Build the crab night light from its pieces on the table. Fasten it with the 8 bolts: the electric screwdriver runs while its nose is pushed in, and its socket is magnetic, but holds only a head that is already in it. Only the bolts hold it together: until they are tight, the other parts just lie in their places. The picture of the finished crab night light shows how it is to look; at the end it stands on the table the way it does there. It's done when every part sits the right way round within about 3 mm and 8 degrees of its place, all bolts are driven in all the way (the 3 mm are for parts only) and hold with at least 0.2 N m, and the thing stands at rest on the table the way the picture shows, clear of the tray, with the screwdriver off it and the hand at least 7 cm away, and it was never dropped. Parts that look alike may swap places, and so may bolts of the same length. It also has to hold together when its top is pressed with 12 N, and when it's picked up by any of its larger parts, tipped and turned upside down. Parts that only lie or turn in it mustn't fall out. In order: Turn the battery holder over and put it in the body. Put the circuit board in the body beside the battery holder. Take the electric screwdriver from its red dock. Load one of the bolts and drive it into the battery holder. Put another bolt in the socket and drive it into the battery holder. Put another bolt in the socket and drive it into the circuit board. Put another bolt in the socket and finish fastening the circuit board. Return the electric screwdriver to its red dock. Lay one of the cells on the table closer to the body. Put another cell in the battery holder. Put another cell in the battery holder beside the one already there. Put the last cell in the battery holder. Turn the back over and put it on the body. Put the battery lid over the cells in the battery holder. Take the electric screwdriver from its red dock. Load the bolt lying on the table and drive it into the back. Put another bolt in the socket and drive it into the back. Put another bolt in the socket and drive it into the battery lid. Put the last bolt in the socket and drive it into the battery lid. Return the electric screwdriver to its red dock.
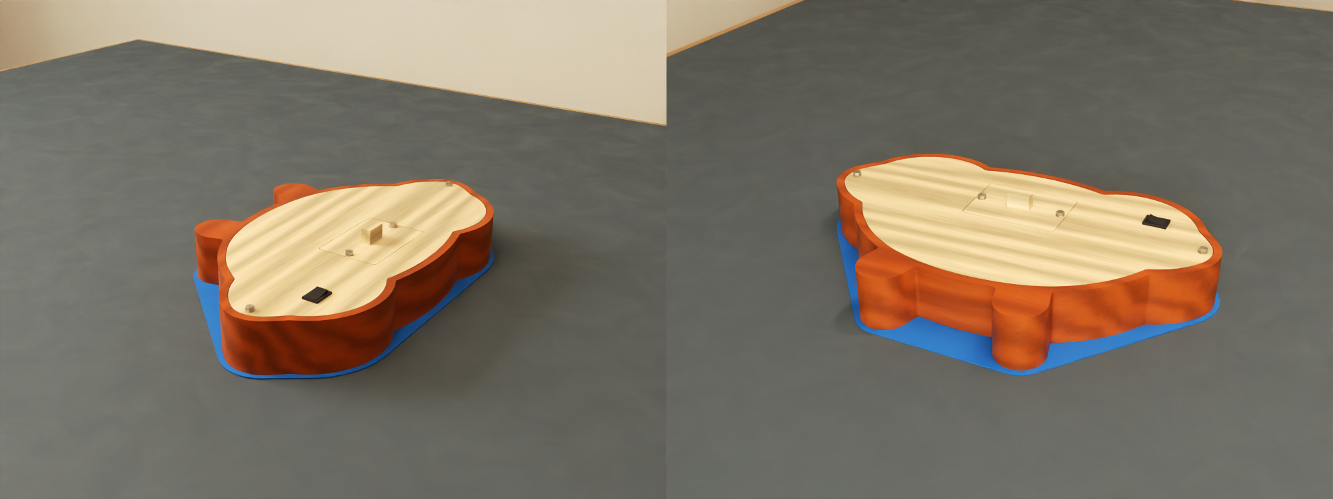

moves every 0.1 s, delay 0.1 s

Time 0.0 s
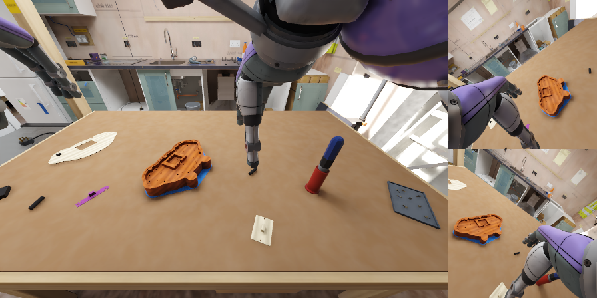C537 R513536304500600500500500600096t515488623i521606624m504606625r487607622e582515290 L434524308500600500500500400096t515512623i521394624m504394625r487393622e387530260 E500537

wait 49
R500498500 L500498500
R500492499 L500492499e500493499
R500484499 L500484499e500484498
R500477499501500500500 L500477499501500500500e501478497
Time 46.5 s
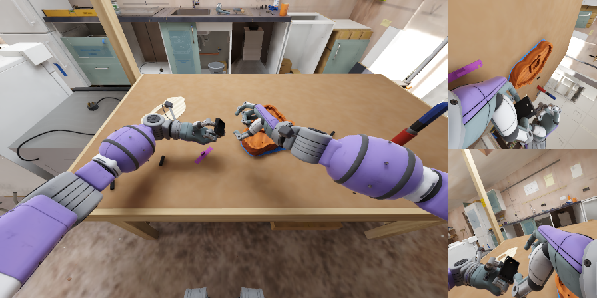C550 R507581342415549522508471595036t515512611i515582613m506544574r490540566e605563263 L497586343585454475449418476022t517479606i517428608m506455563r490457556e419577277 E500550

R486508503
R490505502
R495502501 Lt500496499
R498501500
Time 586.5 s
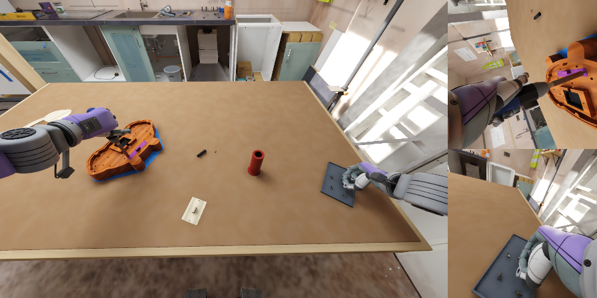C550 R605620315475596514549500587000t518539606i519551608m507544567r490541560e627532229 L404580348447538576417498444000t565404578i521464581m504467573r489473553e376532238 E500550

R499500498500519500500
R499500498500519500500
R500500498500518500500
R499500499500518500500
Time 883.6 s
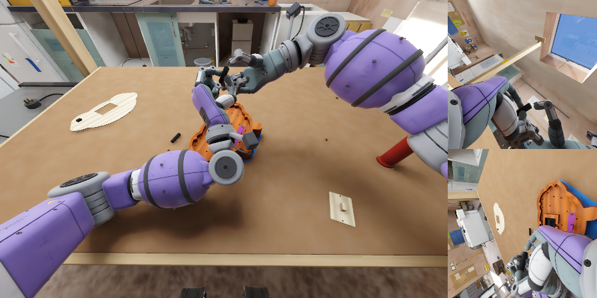C550 R500540338410486459469588537031t516515607i516579608m507543574r490540566e591542286 L501540340541475588587540471001t518465606i519444608m506456565r490458558e432577280 E500550

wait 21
Rt500505499i500495500
hold
hold
Rt501504500i501495500
Ri501495500
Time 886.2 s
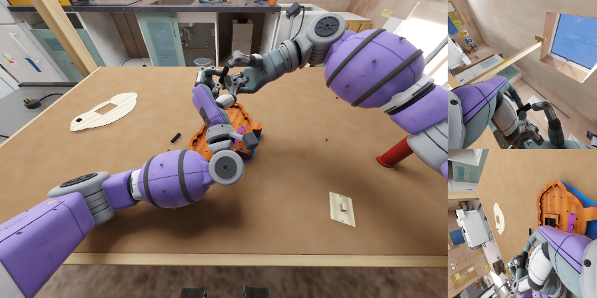C550 R500540338410486459469588537025t516519606i516574608m507543574r490540566e591542286 L501540340541475588587540471001t518465606i519444608m506456565r490458558e432577280 E500550

Ri500497500
Rt499500500i500498499
Rt499502499i500497498m500500497r500500497 L500500500
hold
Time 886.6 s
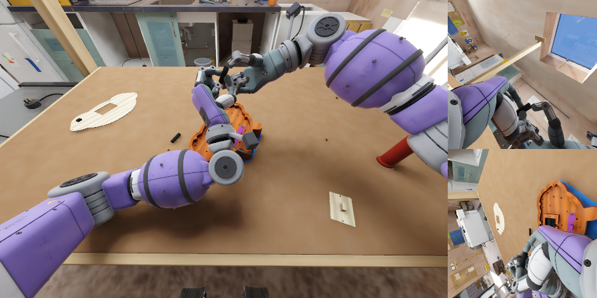C550 R500540338410486459469588537023t517520607i516573608m507543574r490540566e591542286 L501540340541475588587540471001t518465606i519444608m506456565r490458558e432577280 E500550

Rt501504499i501495499m500500497r500500497
Rm500500497r500500497
Rm500500497r500500497
Rt500503499m500500497
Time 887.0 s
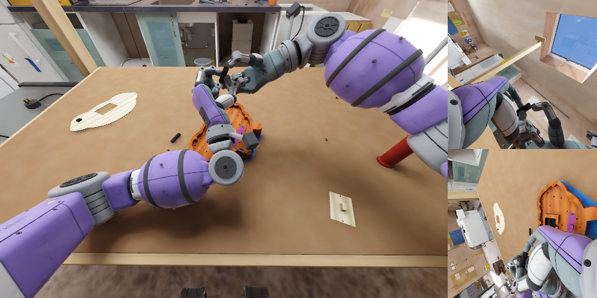C550 R500540338410486459469588537023t517520607i517573608m507544570r490540562e591542286 L501540340541475588587540471001t518465606i519444608m506456565r490458558e432577280 E500550

Rr500501498
Rm500501498
hold
Rr500501499 Lt500497499i500503499
Lt500499500i500501500
Lt500501500i500499500
Lt500501500i500499500
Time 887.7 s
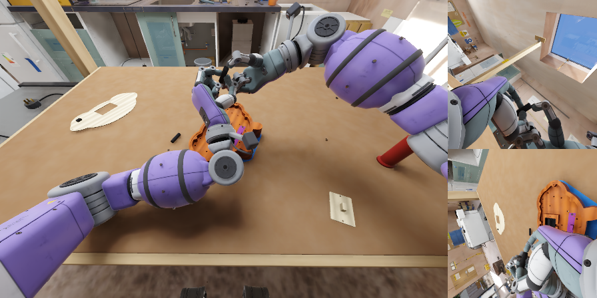C550 R500540338410486459469588537024t517520607i517573608m507545566r490542559e591542286 L501540340541475588587540471002t518466607i519443608m506456565r490458558e432577280 E500550

Lt500502500i500498500
Lt500503500i500498500
Lt500505501i500496500
Lt500502500m500500501r500500501
Li500497500m500501505r500501504
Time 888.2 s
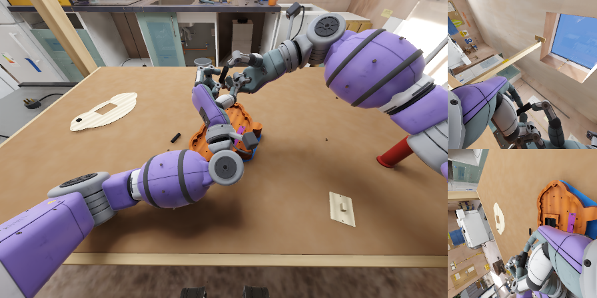C550 R500540338410486459469588537024t517520607i517573608m507545566r490542559e591542286 L501540340541475588587540471008t518470607i519439608m506456565r490458558e432577280 E500550

Lt500498499r500501505
Lm500500505r500501504
Li499500500m500500504r500501503
Lm500500504r500501503
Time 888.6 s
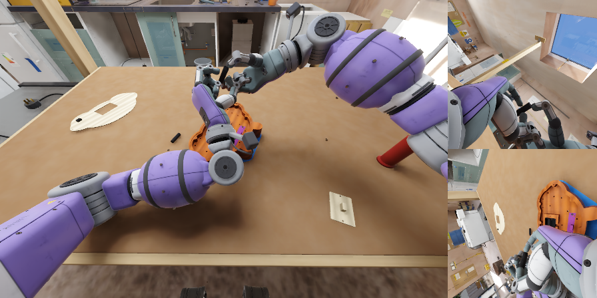C550 R500540338410486459469588537024t517520607i517573608m507545566r490542559e591542286 L501540340541475588587540471007t518469606i519437608m506457570r490459562e432577280 E500550

hold
Lm500500502r500500502
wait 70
Rt499503499
hold
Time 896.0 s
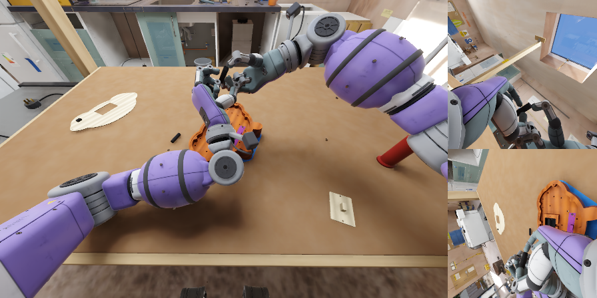C550 R500540338410486459469588537024t517520607i517573608m507545566r490542559e591542286 L501540340541475588587540471007t518469606i518437608m506457574r490460566e432577280 E500550

hold
hold
hold
hold
hold
hold
hold
hold
hold
hold
Rt500503499
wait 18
Rt501503499
hold
